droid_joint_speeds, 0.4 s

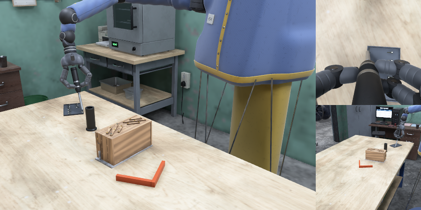R joints 98 64 -112 103 -61 20 139, 705 -380 116, -3 41 -91, 99 -12 -9, 17, tips 0 -24 158, 15 18 159, -15 12 160. Torso joints 695. Base. Camera 940 1100 593, -39 -85 -37, -91 41 0

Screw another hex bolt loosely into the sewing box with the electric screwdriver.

[-0.28, 0.12, 0.11, -0.30, 0.23, 0.52, 0.06, 0.99, 0.000, 0.000, 0.000, 0.000, 0.000, 0.000, 0.000, 0.000, 0.000, 0.018, 0.000, 0.000, 0.000]
